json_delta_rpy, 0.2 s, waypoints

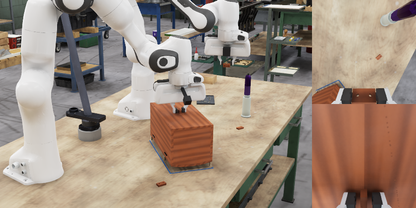R 416 32 186, 0 0 -100, -73 -69 0, 20. L 456 436 293, -3 11 -99, 96 27 0, 30. Camera 1131 -1455 757, -46 83 -32, 88 48 -1

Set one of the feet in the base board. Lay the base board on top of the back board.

{"right": {"position": {"x": -0.1, "y": 0.1, "z": 5.0}, "rotation": {"roll": 0.1, "pitch": 0.0, "yaw": 0.1}}, "left": {"position": {"x": 15.4, "y": -32.2, "z": -11.3}, "rotation": {"roll": 7.8, "pitch": 2.4, "yaw": 15.2}, "grip": 0.00}}
